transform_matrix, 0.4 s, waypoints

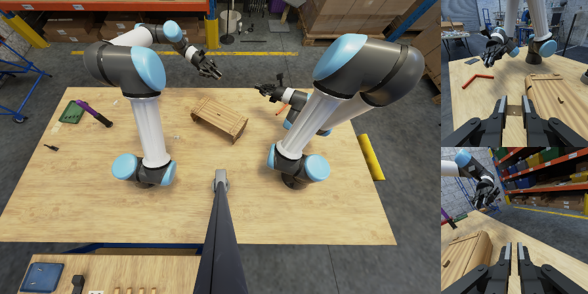R 527 -212 196, 56 81 -21, 75 -59 -30, 8. L 580 29 231, -54 -79 -28, -82 57 0, 21. Camera -103 0 839, 38 0 -93, 1 -100 0
right matrix: 0.362 0.749 0.555 0.527 -0.011 -0.592 0.806 -0.212 0.932 -0.298 -0.206 0.196; gripper: 0.008
left matrix: -0.162 -0.824 -0.544 0.580 -0.228 0.567 -0.792 0.029 0.960 -0.004 -0.279 0.231; gripper: 0.021

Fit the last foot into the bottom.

right matrix: 0.702 0.500 0.507 0.531 -0.043 -0.681 0.731 -0.306 0.711 -0.535 -0.457 0.173; gripper: 0.009
left matrix: -0.343 -0.829 -0.443 0.560 -0.501 0.560 -0.660 0.078 0.794 -0.004 -0.607 0.221; gripper: 0.000
